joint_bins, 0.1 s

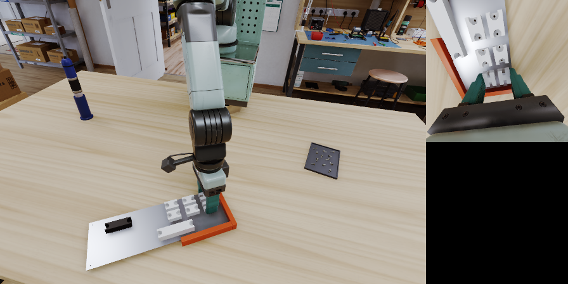R joints -2 67 15 82 -25 35 -96, 544 77 782, 0 0 -100, -83 -56 0, 52. Camera 897 161 1247, -77 -16 -61, -23 97 3

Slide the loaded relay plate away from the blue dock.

129 129 129 127 129 129 127 181
